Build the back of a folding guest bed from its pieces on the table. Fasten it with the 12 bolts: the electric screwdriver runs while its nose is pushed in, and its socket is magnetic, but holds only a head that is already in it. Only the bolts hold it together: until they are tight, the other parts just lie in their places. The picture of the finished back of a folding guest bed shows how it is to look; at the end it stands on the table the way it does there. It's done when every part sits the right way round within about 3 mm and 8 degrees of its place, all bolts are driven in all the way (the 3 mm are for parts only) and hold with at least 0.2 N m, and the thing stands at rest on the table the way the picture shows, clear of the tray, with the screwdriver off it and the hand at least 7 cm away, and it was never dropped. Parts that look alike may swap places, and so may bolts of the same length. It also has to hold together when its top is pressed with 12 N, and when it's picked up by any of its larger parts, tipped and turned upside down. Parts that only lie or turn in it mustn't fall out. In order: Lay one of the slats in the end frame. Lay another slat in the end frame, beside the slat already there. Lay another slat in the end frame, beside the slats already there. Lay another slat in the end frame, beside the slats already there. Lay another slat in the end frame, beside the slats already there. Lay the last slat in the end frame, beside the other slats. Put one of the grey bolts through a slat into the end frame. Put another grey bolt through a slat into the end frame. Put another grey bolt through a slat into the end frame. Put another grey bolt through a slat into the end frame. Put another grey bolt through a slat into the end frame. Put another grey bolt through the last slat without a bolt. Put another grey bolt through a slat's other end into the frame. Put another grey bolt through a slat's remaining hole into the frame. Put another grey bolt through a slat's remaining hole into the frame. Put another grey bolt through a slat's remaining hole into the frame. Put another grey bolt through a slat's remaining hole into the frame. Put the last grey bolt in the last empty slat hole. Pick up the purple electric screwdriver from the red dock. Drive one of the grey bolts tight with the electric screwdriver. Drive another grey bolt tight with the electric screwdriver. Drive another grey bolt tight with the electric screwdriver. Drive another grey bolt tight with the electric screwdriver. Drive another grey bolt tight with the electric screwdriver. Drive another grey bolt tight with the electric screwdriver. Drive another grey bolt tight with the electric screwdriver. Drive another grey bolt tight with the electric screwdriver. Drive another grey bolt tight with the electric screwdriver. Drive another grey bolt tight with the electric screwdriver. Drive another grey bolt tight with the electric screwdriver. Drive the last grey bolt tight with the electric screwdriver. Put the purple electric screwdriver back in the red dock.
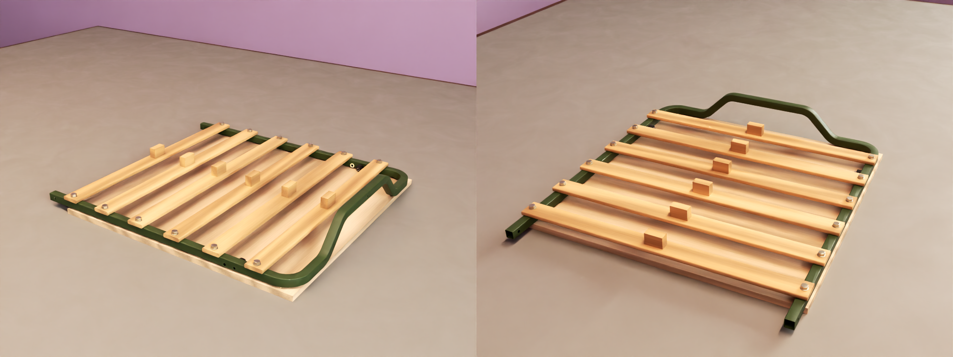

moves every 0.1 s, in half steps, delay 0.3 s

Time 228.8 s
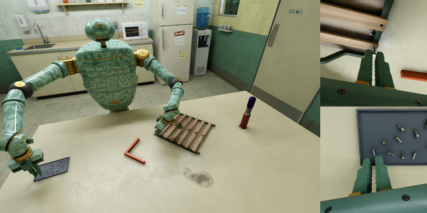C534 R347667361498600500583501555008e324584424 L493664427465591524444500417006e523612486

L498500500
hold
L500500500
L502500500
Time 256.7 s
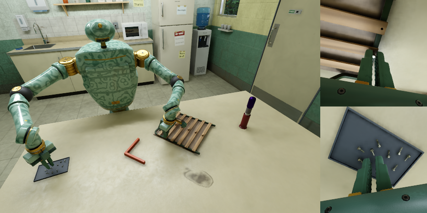C534 R356667371499600500546501589008e315593428 L503666420485598511444501417007e525608486

L498498500
hold
hold
hold
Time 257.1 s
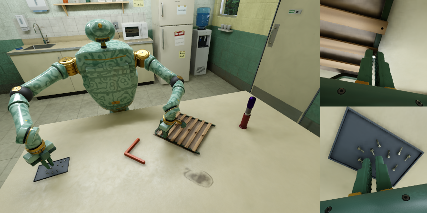C534 R356667371499600500546501589008e315593428 L503666420485598511444501417007e525609486

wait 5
L500500500
hold
L502500500
L502500500
hold
L502502500
hold
hold
hold
hold
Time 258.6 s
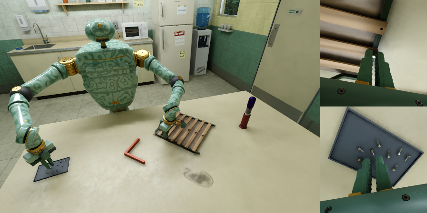C534 R356667371499600500546501589008e315593428 L503666420485598512444501417007e525609485

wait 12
L504500499498500500509
hold
hold
hold
hold
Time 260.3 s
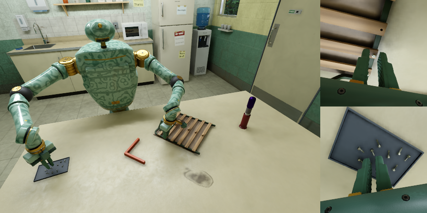C534 R356667371499600500546501589008e315593428 L504667420484598511444501417016e525609485

R500506502495492489500 L498496500
R502514502488482474500 L498488500
R500518502487480470500 L498468502
R499518504490482474500 L500450502
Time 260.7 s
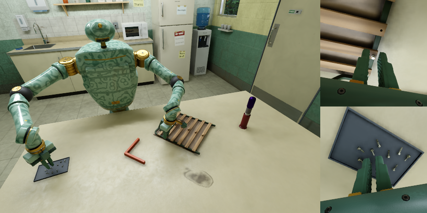C534 R356667371502600499544500590008e314594429 L504666420484598511444501417016e525609485

R500514502494490483500 L502452500
R500510500496496493500 L500462498
L500478498
hold
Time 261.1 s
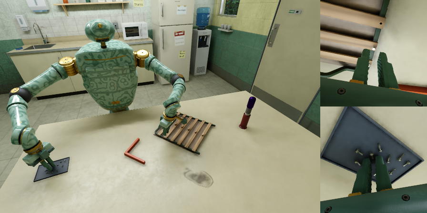C534 R356671372521598493532500595008e307598434 L504658420485598511445500417016e527605485

R500500502
hold
hold
R500500500500500500497
hold
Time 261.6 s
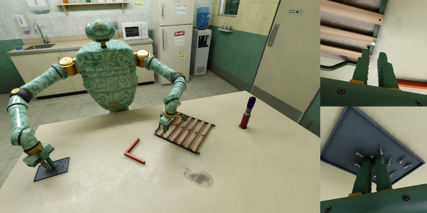C534 R356672371522597492532501595008e307598434 L504655419485598511444501417016e527603485

R500500502500500500497
hold
hold
R498500500500500500508
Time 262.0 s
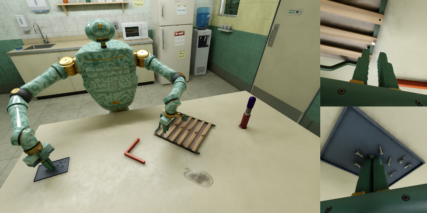C534 R357672371522597492532501595002e307598434 L504655419485598511444501417016e527603485

hold
hold
hold
hold
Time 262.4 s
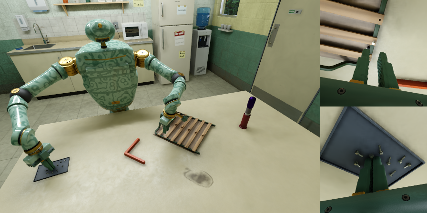C534 R356672371522597492532501595002e307598434 L504655419485598511444501417016e527603485

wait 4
R500498502
R500490502
R505480503498498500500
R512468506496486499500
R523466511491472498500
R541472517483452498500
R553480525475436499500
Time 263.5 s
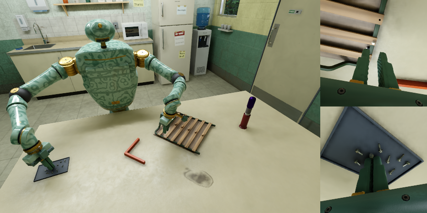C534 R357669372522597491530502595002e306597435 L504655419485598511444501417016e527603485

R558482530471428498500
R561482533469426497500
R563484535468426495500
R563486535466428495500 L498496500
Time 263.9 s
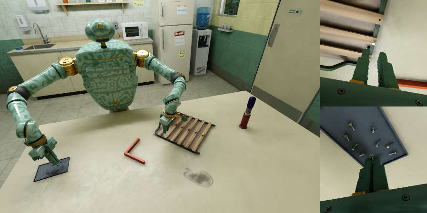C534 R367664376527595487490516598002e304595435 L504655419485598511444501417016e527603485

R563486533464430496500 L496490501
R562484531464432496500e502498498 L485482499500498500500
R562484531462434494500 L462472494503496503500
R562482529459434493500 L438464490504492507500
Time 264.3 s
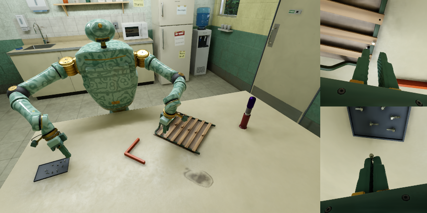C534 R381660383538590481441540570002e303596436 L503655419485598511445501417016e527603485

R564480528457436493500 L416462484504488507500
R564480530455440494500 L403462481504486509500
R562480531453442492500 L401462478505486511500
R560480531451444493500e511502495 L401462478505486511500
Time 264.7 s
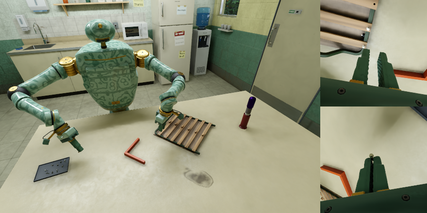C534 R395657389552582478419556518002e305597435 L493648417481597512449500414016e524600479

R562480531449446493500 L399464482505488511500
R565478532447448492500 L400464486505486511500
R562480531446452490500 L402464485504486509500e459496464
R560478529444454490500 L404464485502486510500
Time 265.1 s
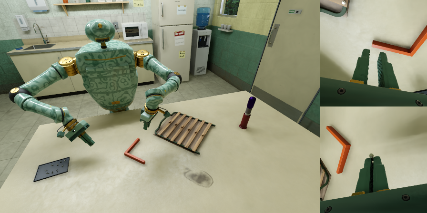C534 R409652396566571476426555462002e308597434 L471640413472595513458500409016e516596470

R560478531442458491500 L409466486502488510500
R561480533444462490500 L417478488502490510500
R554484529448468489500 L437502492502492508500
R542488521459476491500 L458520497
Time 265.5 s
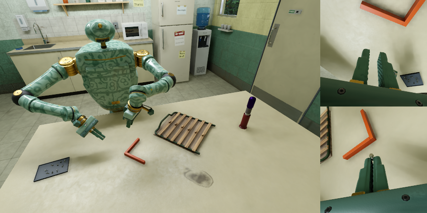C534 R423648402579556476452533419002e312602432 L450633409464593512468500405016e506594462

R524492513476486495500e510526508 L476524503500498502500
R510494506489494498500 L489518505
L495508503
hold
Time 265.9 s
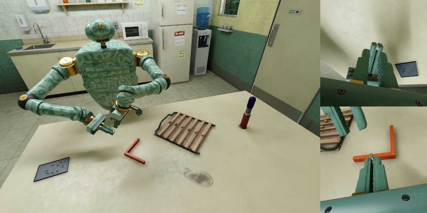C534 R434645408588543477473504404002e316608433 L437634408460591512472500404016e501597460

hold
hold
hold
hold
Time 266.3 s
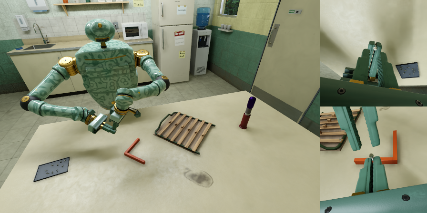C534 R435644408588542477475501403002e316609433 L436636408460591512473500404016e500598460

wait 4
L500502500500500500497
L498508500500500500507
L494516499
L494518499
L494516501
L497510503
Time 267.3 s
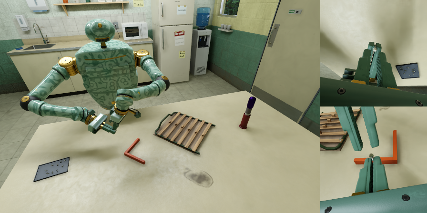C534 R435644408588542477474501403002e316609433 L436637408460591512473500404013e500599460

L497504503
hold
hold
L500500500500500500497
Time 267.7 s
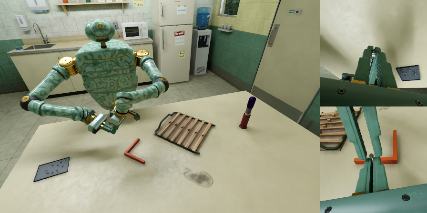C534 R435644408588542477474501403002e316609433 L435640408460591512473500404013e499600460

L500500500500500500497
L500498500500500500497
hold
hold
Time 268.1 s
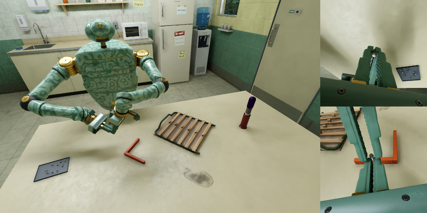C534 R435644408588542477474501403002e316609433 L435641408460591512473500404009e499601460

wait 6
R500500502498500500514
R500500502498500500507
R500498502500500500500
hold
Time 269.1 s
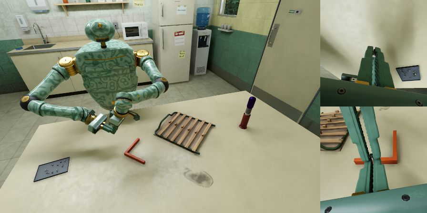C534 R435644408588542477474501403004e316609433 L435640408460591512473500404006e499600460

hold
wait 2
R492500502
R483500506
R463502507500500502500e469498515
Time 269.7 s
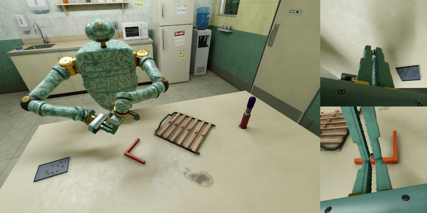C534 R435644408588542477474501403008e316609433 L435640408460591512473500404006e499600460

R442506505504500507500
R429512494508500519500 L509500502
R420518473511500532500 L524504505500498500500
R410522457515502540500 L545510508500496500500
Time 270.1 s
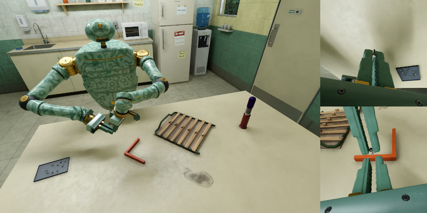C534 R429645409587543477474501403008e309607436 L435640408460591512473500404006e499601460

R402520448518502545500 L566516510500496500500
R398518449519502547500 L577520507500494500500
R399518451519502547500 L583520504500494500500
R400520455519500547500 L584518501500494500500
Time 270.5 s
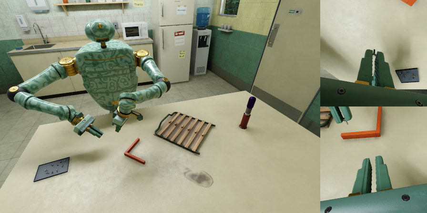C534 R410649403574565481472504404008e304588434 L442642409459591511475500403006e506602464

R398518460519500549500 L587518503500492500500
R396514458519502549500 L588518507500492500500
R395512454519502549500 L588516509500494498500
R395512454517502549500 L588516509500494498500
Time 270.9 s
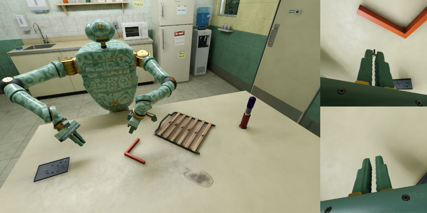C534 R388654392547588492470508405008e305580433 L460647410459591509479500402006e515604472

R395510454517502547500e551474474 L588518509500494500500
R405512460516502544500 L588518509500494500500
R421516469512500536500 L588518507500494500500
R448528481508500525500 L588520507500492500500
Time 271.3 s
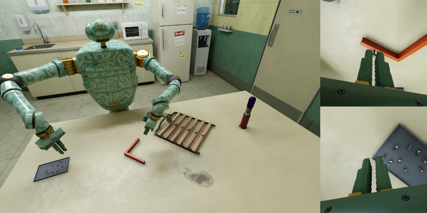C534 R365657383514599505465510407008e312575429 L480651411458591507485500401006e522604479

R479536488 L585516505500492498500
R493532497501500506500 L577518507500494498500
R498520500 L567522507500496498500
R500508500 L546526506500496500500
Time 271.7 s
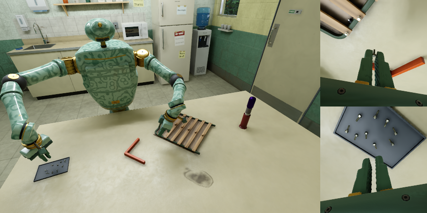C534 R351662377493599514463511408008e320577425 L500655413458590505490500401006e525604483

L521528503
R500500502 L506522501
L500512502
L498504500500500498500
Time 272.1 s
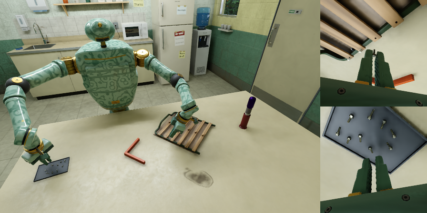C534 R350666377491599515462510408008e322579424 L513660414457590503493501400006e524605484

hold
hold
hold
L500500502
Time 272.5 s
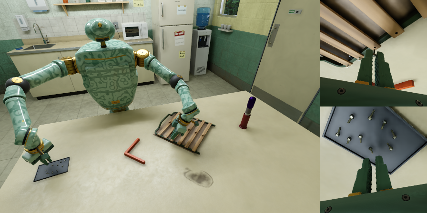C534 R351666377491599514463510408008e322579424 L513663414458591503493500400006e524606483

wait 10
L498502500
L498506500
L498504500
hold
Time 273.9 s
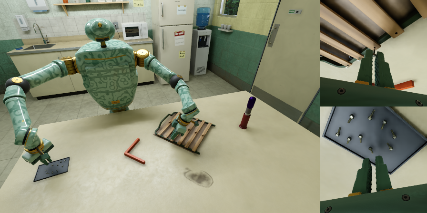C534 R350666377491599514462510408008e322579424 L513663414458591503493500400006e524606484

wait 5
L500500502
hold
hold
L500500500
L500502502
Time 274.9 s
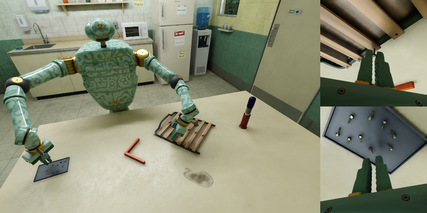C534 R350666377491599514462510408008e322579424 L513664414458591503493500400006e524607484

L498500502
hold
L498500500
hold
L500500500
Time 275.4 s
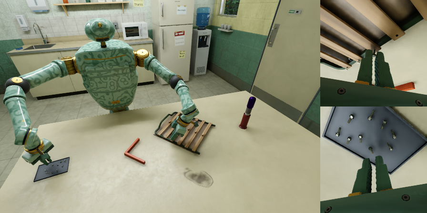C534 R351666377491599514462510408008e322579424 L513665414458591503493500400006e524607484

L502500500
L502500502
hold
L498500502
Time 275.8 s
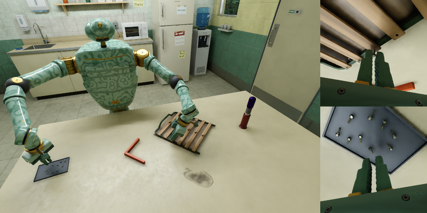C534 R350666377491599514462510408008e322579424 L513665414458591503493500400006e523607483

hold
L498500500
hold
L500500500
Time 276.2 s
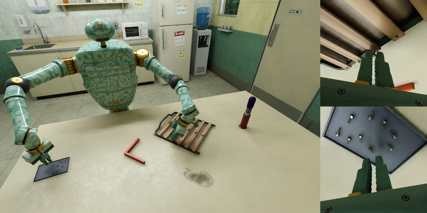C534 R350666377491599514462510408008e322579424 L513665414458591503493500400006e524607484

hold
L502500502
hold
L501500504
L499502504
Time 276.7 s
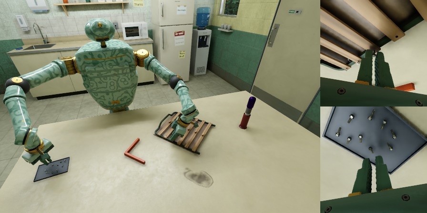C534 R350666377491599514462510408008e322579424 L513665414458591503493500400006e523607483

hold
L496500501
hold
hold
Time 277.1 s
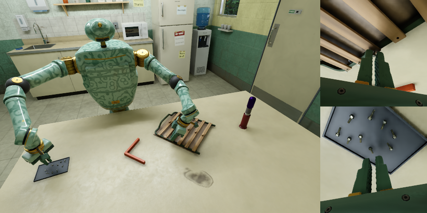C534 R350666377491599514462510408008e322579424 L513666414458591503493500400006e524607484

hold
L500500500
hold
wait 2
Le486536501
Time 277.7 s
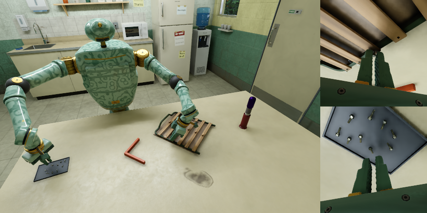C534 R350666377491599514462510408008e322579424 L512666414458591503493500400006e523608484

hold
hold
L500498502
L498500502
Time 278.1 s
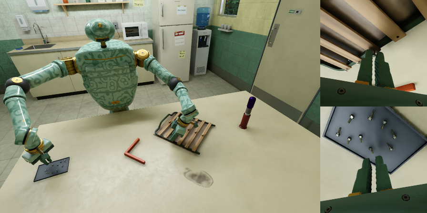C534 R350667377491599514462510408008e321579424 L512666414458591503493501400007e522612484

hold
L500500500
L502500500
hold
L500502500
